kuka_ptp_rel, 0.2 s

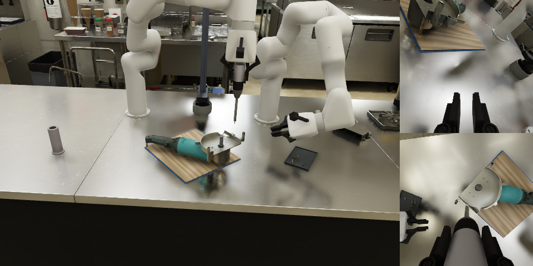R joints 41 22 19 73 -17 82 66, 437 138 343, 19 -1 -98, -11 -99 -1, 38. L joints -27 21 -4 133 44 88 -124, 364 321 94, -19 -91 -38, -82 -6 56, 15. Camera 1468 48 674, -88 -3 -48, -5 100 3

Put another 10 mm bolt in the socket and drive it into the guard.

R: PTP_REL {A1 -2.98, A2 -0.81, A3 -0.61, A4 0.06, A5 1.01, A6 -0.17, A7 -5.53}
R: GRIP(0.0)
L: PTP_REL {A1 1.00, A2 -1.43, A3 -0.79, A4 0.61, A5 0.28, A6 -1.77, A7 7.89}
